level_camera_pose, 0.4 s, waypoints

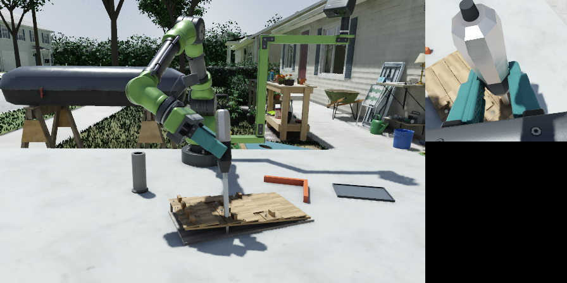R 20 175 650, 81 53 -24, -21 -12 -97, 30. Camera 359, 0 24 97, 100 -1 0
R505544412581553476479488403030

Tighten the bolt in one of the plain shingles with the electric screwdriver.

R505546412581553476479488403001
